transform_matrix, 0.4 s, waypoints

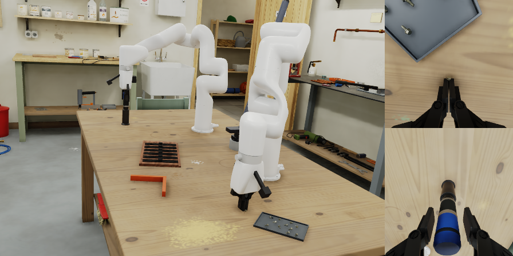R 470 -505 161, -1 0 -100, 0 -100 0, 50. L 294 569 25, 0 -3 -100, 99 12 0, 2. Camera 873 1490 560, -37 -89 -27, -93 36 7
right matrix: 1.000 -0.002 -0.006 0.470 -0.002 -1.000 0.000 -0.505 -0.006 0.000 -1.000 0.161; gripper: 0.050
left matrix: -0.120 0.993 0.004 0.294 0.992 0.121 -0.031 0.569 -0.031 0.000 -1.000 0.025; gripper: 0.002

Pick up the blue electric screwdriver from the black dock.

right matrix: 1.000 0.001 -0.001 0.469 0.001 -1.000 0.004 -0.504 -0.001 -0.004 -1.000 0.157; gripper: 0.010
left matrix: -0.120 0.993 0.007 0.294 0.992 0.120 -0.032 0.568 -0.033 0.003 -0.999 0.024; gripper: 0.000
